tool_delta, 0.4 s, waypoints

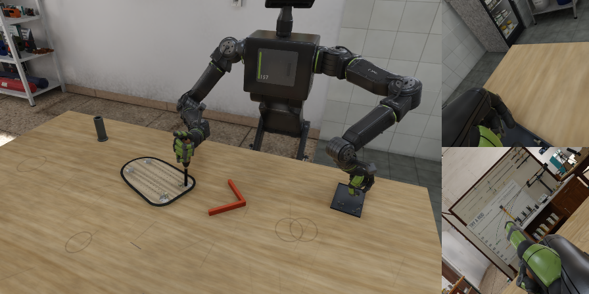R -89 532 799, 41 -2 -91, -90 -16 -40, 0, tips 66 95 79, 21 32 67, 6 29 60, -11 27 59, -29 44 74. L 474 698 794, 7 99 -13, -88 0 -47, 9, tips 18 -30 106, 17 -64 108, 6 -44 74, -10 -40 66, -22 -39 60. Base. Camera 728, 0 54 84, 100 0 0

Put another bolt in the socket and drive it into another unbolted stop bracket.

R501500500500500500500t498500501i500501496m500503499r500503496l500500499 L500500500500500500501t500499500i500500500m500500500r500501499l500500500 B500500500
